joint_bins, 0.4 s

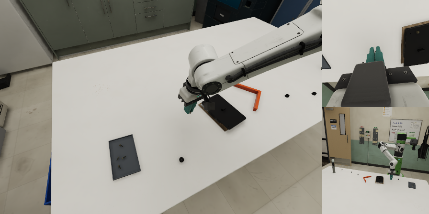R joints 56 105 -123 123 82 -54 62, 776 -84 76, 4 0 -100, 7 -100 0, 6. Torso joints 376. Base. Head -25 52. Camera 510 163 531, 56 -26 -79, -42 -91 0

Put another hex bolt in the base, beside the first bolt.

119 115 134 49 199 75 32 10 128 128 128 128 128 128
